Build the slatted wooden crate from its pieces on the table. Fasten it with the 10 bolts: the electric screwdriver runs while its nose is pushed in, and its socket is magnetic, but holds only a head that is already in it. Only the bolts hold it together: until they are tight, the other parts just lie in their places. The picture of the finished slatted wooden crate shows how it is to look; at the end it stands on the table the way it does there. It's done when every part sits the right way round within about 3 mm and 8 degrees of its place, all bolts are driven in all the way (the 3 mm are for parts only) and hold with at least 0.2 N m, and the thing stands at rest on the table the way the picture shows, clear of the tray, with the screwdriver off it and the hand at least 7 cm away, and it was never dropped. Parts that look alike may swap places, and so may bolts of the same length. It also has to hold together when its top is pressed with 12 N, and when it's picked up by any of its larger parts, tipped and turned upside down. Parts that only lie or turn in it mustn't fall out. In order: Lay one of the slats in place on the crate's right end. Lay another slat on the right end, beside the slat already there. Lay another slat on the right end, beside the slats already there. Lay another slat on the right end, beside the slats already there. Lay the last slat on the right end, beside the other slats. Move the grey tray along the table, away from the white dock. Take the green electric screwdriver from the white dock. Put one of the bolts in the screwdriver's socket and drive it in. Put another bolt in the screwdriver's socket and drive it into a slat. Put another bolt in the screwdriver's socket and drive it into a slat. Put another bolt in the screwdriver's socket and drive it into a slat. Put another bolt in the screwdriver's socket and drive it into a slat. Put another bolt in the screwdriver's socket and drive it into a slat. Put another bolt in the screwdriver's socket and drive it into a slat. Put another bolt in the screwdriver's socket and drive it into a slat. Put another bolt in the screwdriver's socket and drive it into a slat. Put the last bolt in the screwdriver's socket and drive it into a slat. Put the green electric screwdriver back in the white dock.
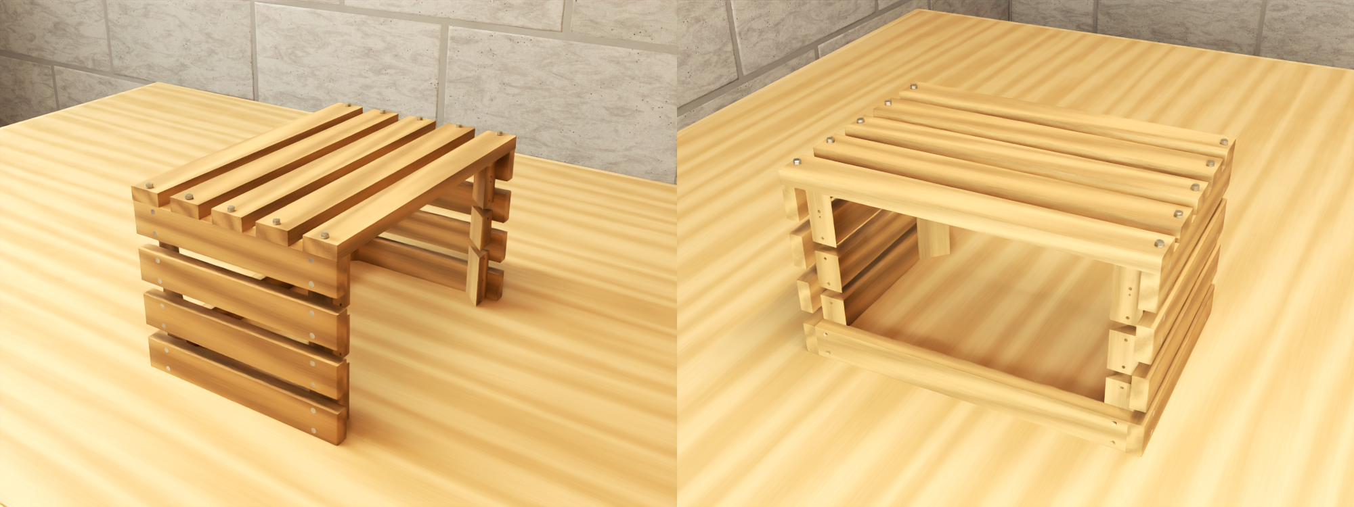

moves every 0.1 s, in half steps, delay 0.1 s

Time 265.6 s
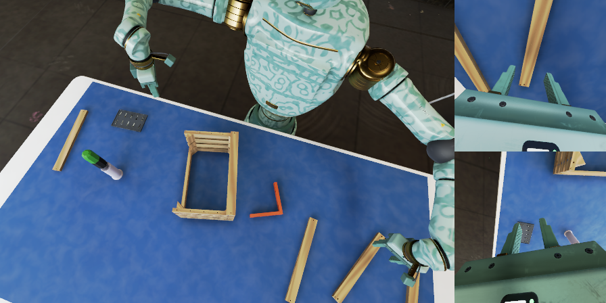C566 R439655378501600500523500403035e437610449 L644706246499600500430499571056e663634315

hold
hold
hold
hold
hold
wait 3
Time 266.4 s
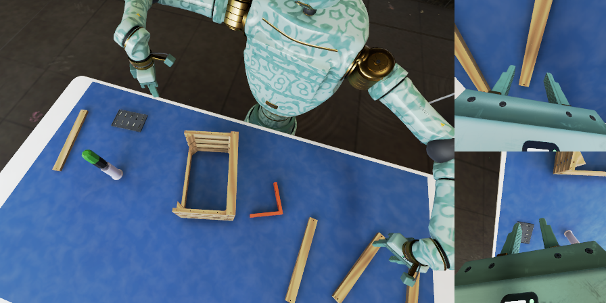C566 R439655378501600500523500403035e437610449 L644706246499600500430499571056e663634315

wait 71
L502502501
L503506503
L505514504
L505520504
L505522504500498500500
L502518501
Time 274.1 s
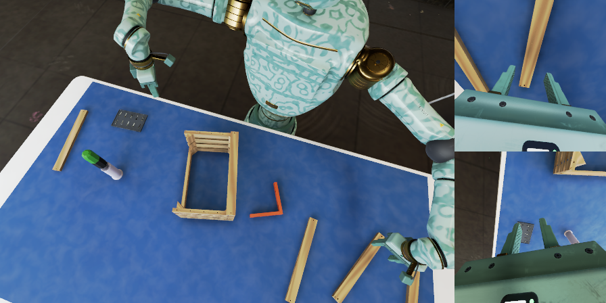C566 R439655378501600500523500403035e437610449 L645709246499600500430499571056e663635315

L502514501
hold
hold
hold
hold
hold
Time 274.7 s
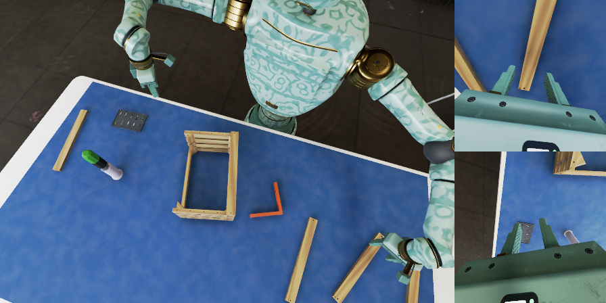C566 R439655378501600500523500403035e437610449 L645712247499600500429499570056e662636315

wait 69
L495504496
L487510489
L478520479
L471530470500502500500
L469534469
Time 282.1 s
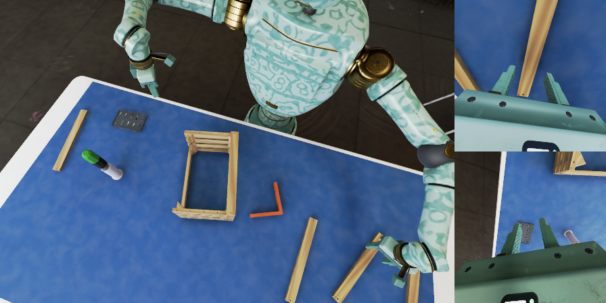C566 R439655378501600500523500403035e437610449 L641716242498600501429498571056e655640311

L475532476
L484526486
L493522495
L498518499
L503514499
